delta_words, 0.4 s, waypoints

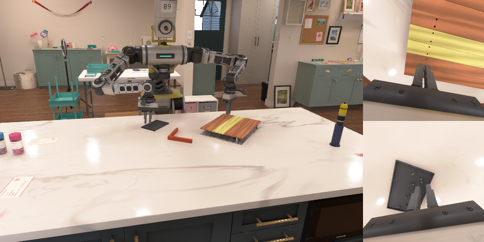R -187 529 1443, -5 100 0, -100 -5 -2, 14. L 295 487 1525, 0 100 0, -55 0 -84, 6. Base. Camera 559, 1 34 94, 100 -2 0

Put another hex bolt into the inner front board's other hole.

R right 3 down 8 near 9 tipleft 7 close 4 L left 2 down 5 near 4 close 6 B500500500
